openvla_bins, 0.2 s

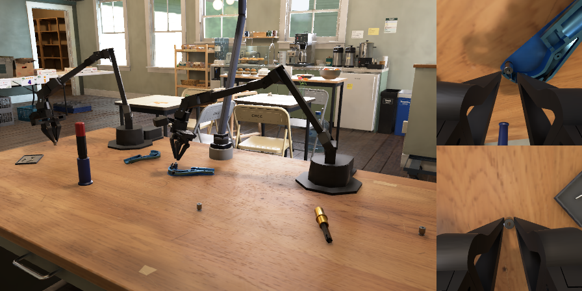R -730 -26 1617, 21 97 12, -52 21 -83, 13. L -156 41 1353, -22 96 14, 44 23 -87, 22. Camera 450, 0 -96 -26

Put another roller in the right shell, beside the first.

149 125 115 128 114 124 11 131 112 123 129 126 128 85
